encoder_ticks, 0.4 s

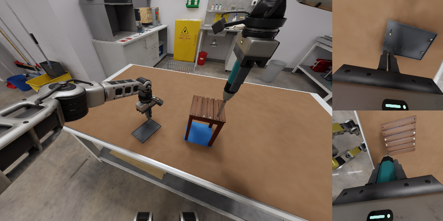R joints 116 47 -92 103 -69 102 -17, 413 -201 359, 0 0 -100, 96 -27 0, 34. L joints 80 10 -104 46 -85 71 -93, 569 100 51, -1 -2 -100, -77 63 0, 5. Torso joints 413. Base. Head 0 44. Camera 122 0 530, 72 0 -70, 0 -100 0
3364,2583,998,3216,1261,3210,1859,34,2956,2159,862,2573,1081,2859,995,5,413,0,0,2048,2047,2550

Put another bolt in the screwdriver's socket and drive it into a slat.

3365,2583,999,3215,1262,3212,1859,1,2932,2140,854,2534,1071,2843,977,8,414,0,0,2048,2047,2549
